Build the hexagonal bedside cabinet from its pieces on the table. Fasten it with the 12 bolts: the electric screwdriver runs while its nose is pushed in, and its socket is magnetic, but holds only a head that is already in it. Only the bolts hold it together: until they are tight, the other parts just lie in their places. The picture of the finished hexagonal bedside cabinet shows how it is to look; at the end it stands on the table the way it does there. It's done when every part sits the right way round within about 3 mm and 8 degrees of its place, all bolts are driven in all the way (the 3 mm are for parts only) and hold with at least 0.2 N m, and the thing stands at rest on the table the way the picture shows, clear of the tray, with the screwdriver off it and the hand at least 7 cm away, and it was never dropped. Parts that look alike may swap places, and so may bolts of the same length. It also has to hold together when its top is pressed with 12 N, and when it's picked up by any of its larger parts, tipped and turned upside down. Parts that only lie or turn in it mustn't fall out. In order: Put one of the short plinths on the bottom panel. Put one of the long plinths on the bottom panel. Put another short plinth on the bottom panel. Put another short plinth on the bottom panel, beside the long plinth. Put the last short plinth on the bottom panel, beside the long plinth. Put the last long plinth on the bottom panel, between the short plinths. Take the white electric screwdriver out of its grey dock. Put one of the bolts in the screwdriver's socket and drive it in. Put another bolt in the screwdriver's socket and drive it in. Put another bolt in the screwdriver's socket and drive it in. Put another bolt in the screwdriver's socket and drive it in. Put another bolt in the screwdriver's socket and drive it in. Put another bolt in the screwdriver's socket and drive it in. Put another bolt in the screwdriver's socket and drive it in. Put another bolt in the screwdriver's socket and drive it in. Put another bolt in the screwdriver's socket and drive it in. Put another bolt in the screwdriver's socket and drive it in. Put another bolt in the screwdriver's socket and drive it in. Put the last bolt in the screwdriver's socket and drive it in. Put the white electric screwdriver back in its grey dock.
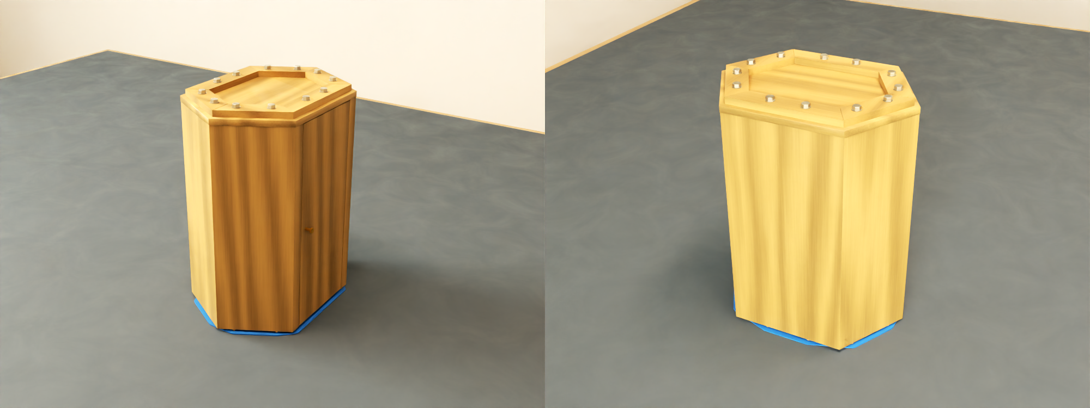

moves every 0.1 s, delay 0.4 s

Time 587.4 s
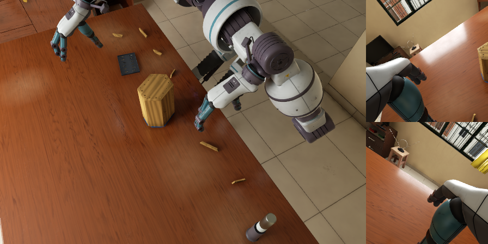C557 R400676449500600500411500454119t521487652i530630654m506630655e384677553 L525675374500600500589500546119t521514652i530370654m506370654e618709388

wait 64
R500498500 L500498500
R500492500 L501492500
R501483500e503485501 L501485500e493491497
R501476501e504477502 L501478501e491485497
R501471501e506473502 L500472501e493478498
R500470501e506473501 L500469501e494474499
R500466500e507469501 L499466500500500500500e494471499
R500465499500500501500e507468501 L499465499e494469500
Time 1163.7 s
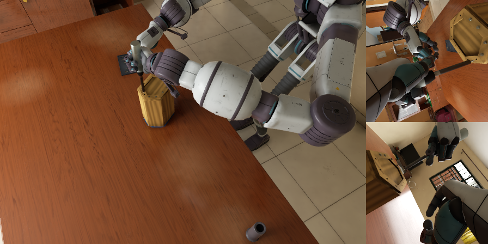C557 R446701462441580487461458418000t524543633i527573635m509554593e502722592 L443670419409541501494490401000t584382598i531457587m507460573e593653354

R498502493512502488500
R498501495510502491500
R499500498507501494500
R500500499504500497500
hold
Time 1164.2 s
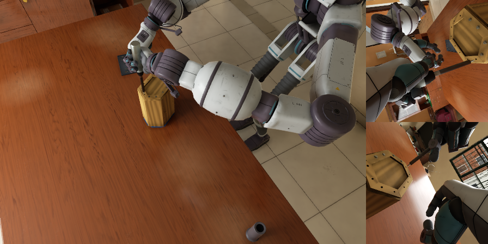C557 R446703458464593510448489415000t524543633i527573635m509554593e490715573 L443670419409541501494490401000t584382598i531457587m507460573e593653354

hold
hold
hold
hold
hold
hold
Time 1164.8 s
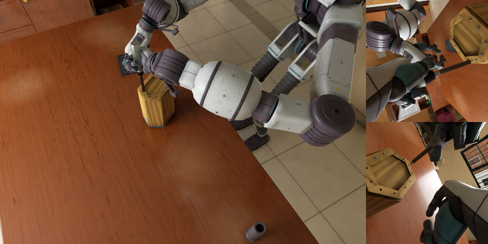C557 R446703458471594519447500415000t524543633i527573635m509554593e487711566 L443670419409541502494490401000t584382598i531457587m507460573e593653354

hold
hold
hold
hold
hold
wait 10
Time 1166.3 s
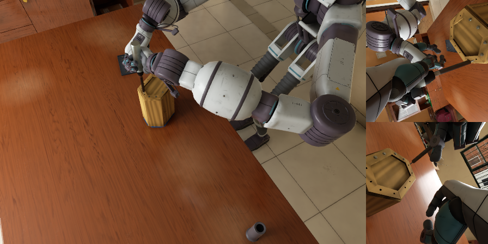C557 R446703458471594518447500415000t524543633i527573635m509554593e487711566 L443670419409541502494490401000t584382598i531457587m507460573e593653354

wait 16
R499501502500500499500t500503500i500497500 L501500500
R497504505500499499500t500502499i500498499 L501501500
R494507511499496498500t500504499i500497499m500500497 L501502500
R491511519499494497500t500504498i500496498m500499496 L500502500
R488515527498491496500m500500496 L500502501
R485521534498489494500t500503499i500498499m500500496 L500501501
R482525539498487493500t500498502i500503502m500500503 L500501500
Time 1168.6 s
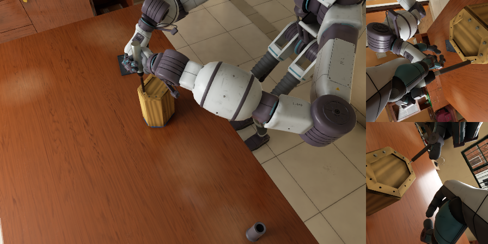C557 R445704459471594518448501415000t524545632i527571635m509554592e487711567 L443671419409541502494490401000t584382598i531457587m507460573e594654354

R479527542498486493500m500499504 L501500500
R478528543497486492500t500497502
R477527544497486492500m500501502 L500499500
R477527544498486492500 L499499500
R478528543498487493500i499500500 L500500499
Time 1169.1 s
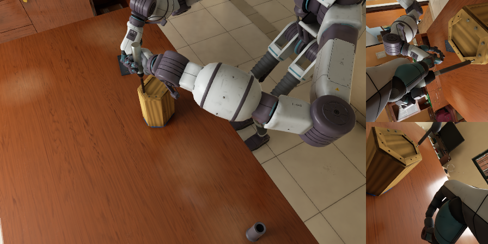C557 R438714474477597511465502406000t524548632i528570634m509553590e491712584 L443672419409541502494490401000t584382598i531457587m507460573e594654354

R479529540498487493500
R480530538498487493500 L501500500
R481529534498488493500 L500500501
R485528530499489494500 L499500500
R488524524499491495500
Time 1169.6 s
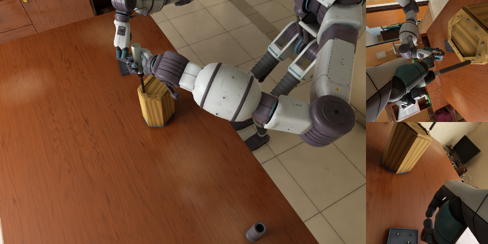C557 R427728496488599503489501401000t524546633i527571635m509554593e496710603 L443672418409541502494490401000t584382598i531457587m507460573e594654354

R491519517499493497500 L501500500
R495514510500496498500
R498509505501498499500 L501499501
R499505502 L500499501
L499499500
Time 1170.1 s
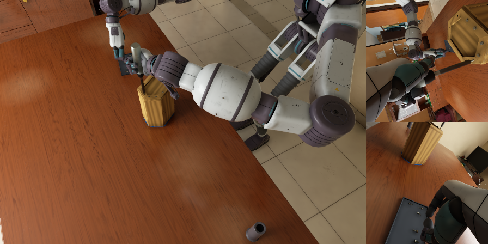C557 R419742511499600498509498400000t524546633i527571635m509554593e498710607 L443672419409541502494490401000t584382598i531457587m507460573e594655354

R500500500500500500500
L500499499
L501499499
L502500500
L502500501
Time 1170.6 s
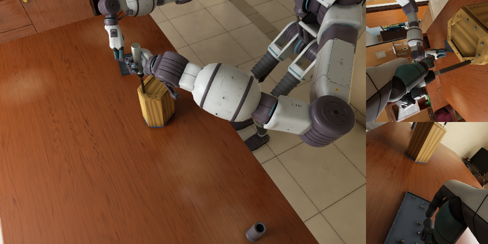C557 R418746513500600498512498401000t524546633i527571635m509554593e498710606 L443672419409541502494490401000t584382598i531457587m507460573e593655354

L500500502
hold
L499500500
hold
hold
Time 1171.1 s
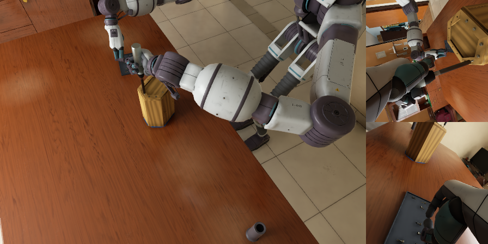C557 R418746513500600498512498401000t524546633i527571635m509554593e498710606 L443673419409541501494490401000t584382598i531457587m507460573e594655354

hold
hold
L501500500
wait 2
L500499500
hold
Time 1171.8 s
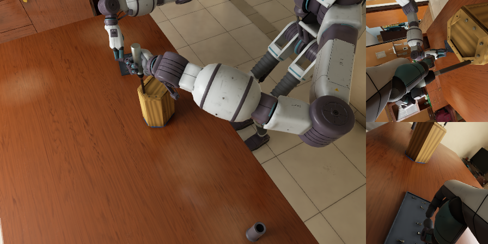C557 R418746513500600498512498401000t524546633i527571635m509554593e498710606 L443673419409541502494490401000t584382598i531457587m507460573e593655354

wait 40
L500502500
L500505500
L500508500
L500508500
L500508500
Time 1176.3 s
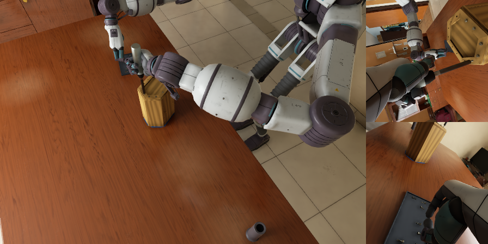C557 R418746513500600498512498401000t524546633i527571635m509554593e498710606 L443673419409541502494490401000t584382598i531457587m507460573e594655354

hold
L500504500
L500504500
hold
L500505500
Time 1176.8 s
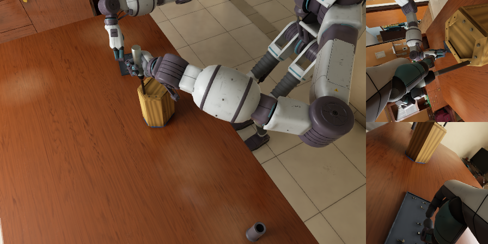C557 R418746513500600498512498401000t524546633i527571635m509554593e498710606 L443675419409542502494490401000t584382598i531457587m507460573e593656354

hold
hold
hold
Le501515502
R500502500
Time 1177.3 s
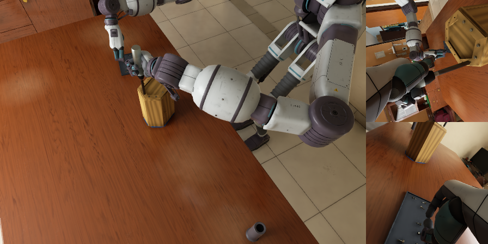C557 R418746513500600498512498401000t524546633i527571635m509554593e498710606 L443675419409542501494490401000t584382598i531457587m507460573e593656354

R501505500500499500500 L500506499
R503510501
R505514501500498500500
R506517501 L500505500
R505516500
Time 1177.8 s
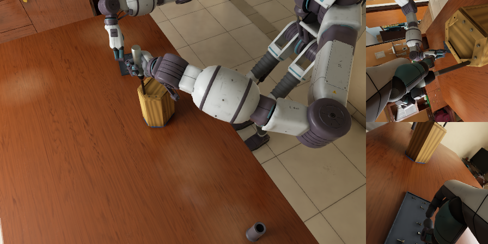C557 R418746513500600498512498401000t524546633i527571635m509554593e498710606 L443675419409542502494490401000t584382598i531457587m507460573e593659355

R503513500 L500506500
R501508500500499500500
R500504500
R499502500
L500506500
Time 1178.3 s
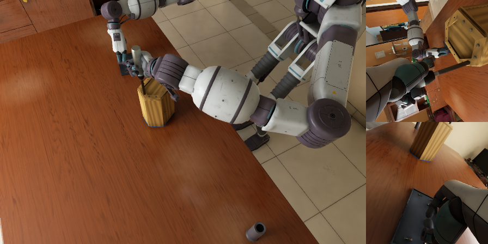C557 R421753513500600498514498401000t524546633i527571635m509554593e500712607 L443675419409542501494490401000t584382598i531457587m507460573e593659355

hold
hold
Ri500500501
L500506500
R500501500
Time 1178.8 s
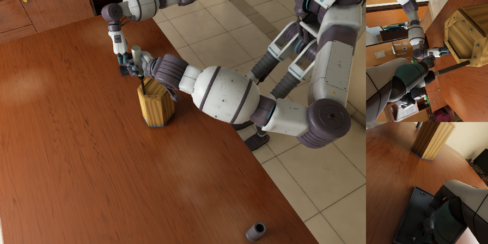C557 R421755513500600498515498401000t524546633i527571635m509554593e500713607 L443675419409542501494490401000t584382598i531457587m507460573e593659355

R500502500
R500503500
Rt500501500i500499500
Rt500504500i501496500 L500506500
Rt500505500
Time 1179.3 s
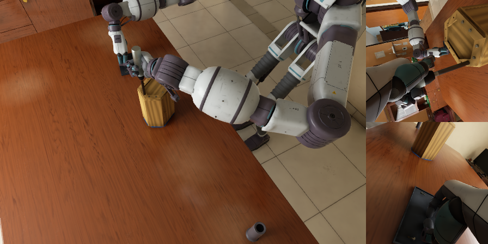C557 R421755513500600498515498401000t524546633i527571635m509554593e500713607 L443676419409542501494490401000t584382598i531457587m507460573e593659355

Rt500504500i500496501
Rt500501499i500499500 L500506500
Rt500503498i500497499m500500497
R499503500t501505497i501496498m500499496
Rm500500496
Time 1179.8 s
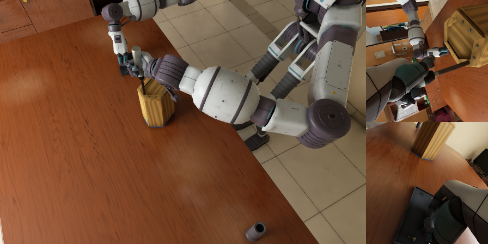C557 R421755513500600498515498401000t524549633i528567635m509554593e500713607 L443676419409542501494490401000t584382598i531457587m507460573e593659355

Rm500500496
Rm500500496 L500506500i501499494
Rm500500496
Rm500500496
Rm500500496 Li500500494
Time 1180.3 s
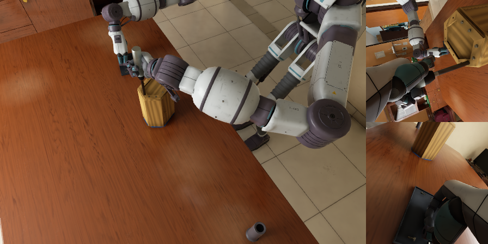C557 R421755513500600498515498401000t524550633i528566635m509554589e500713607 L443676419409542501494490401000t584382598i531457586m507461572e593659355

Rm500500496e503506496
Rm500501497
hold
Rm500501499
Rm500501499
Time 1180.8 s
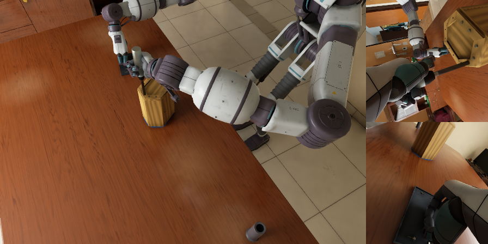C557 R421755513500600498515498401000t524550633i528566635m509554582e500713607 L443676419409542501494490401000t584382598i531457587m507460572e593659355

hold
hold
hold
hold
hold
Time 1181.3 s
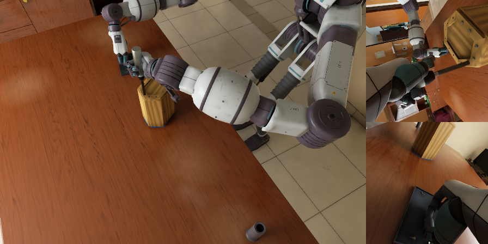C557 R421755514500600498515498401000t524550633i528566635m509556579e501714606 L443676419409542502494490401000t584382598i531457587m507460572e593659355

hold
hold
hold
hold
hold
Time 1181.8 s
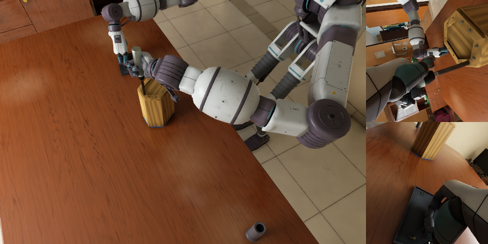C557 R421755514500600498515498401000t524550633i528566635m509556578e501714606 L443676419409542502494490401000t584382598i531457587m507460572e593659355

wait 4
L498507499501500499500
R500500499 L495508498502500496500
R500497499 L490509495505500491500
R499493500 L486511493507500487500
R497490500 L483513491509500484500
R495487499 L481514491509500483500
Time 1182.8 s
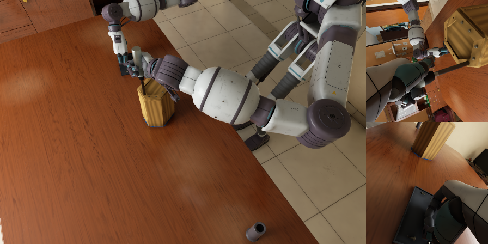C557 R421755514500600498515498401000t524550633i528566635m509556578e501714606 L443676419410543502494491401000t584382598i531457587m507460572e593659355

R494486499 L482514491508500483500
R493486499 L484514492507500485500
R495490499 L488510494506500489500
R497493499 L493505496503500494500
R499496499 L497498498501500498500
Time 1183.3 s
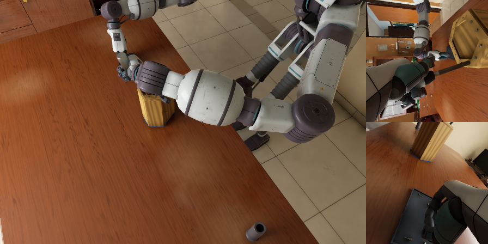C557 R420751513500600498515498401000t524550633i528566635m509556578e500713605 L437680415422562508493505400000t584382598i531457587m507460572e582658359

R499497500t501504498 L499494498
L499492499
L499493500
L499495500
L500497500
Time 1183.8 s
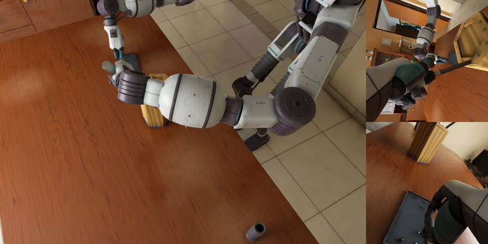C557 R418746513500600498515498401000t524550633i528566635m509556578e497711604 L432684413434573515494515401000t584382598i531457587m507460573e572658365

hold
hold
hold
hold
hold
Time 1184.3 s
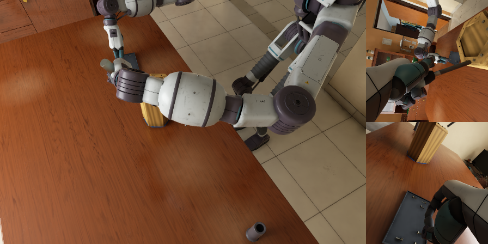C557 R417746513500600498515498401000t524550633i528566635m509556578e497711604 L431682412433573515494515401000t584382598i531457587m507460573e572657365

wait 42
R501497500499499501500 L500496501
R502492501497498502500 L499493503
R503485501494496504500 L496486510499500500500
R504479500492494505500 L494481518499500501500
R505474499489492507500 L492477529499499502500
R507471498487491508500 L490477536499499502500
R509471497487490508500 L489478545499500502500e484484509
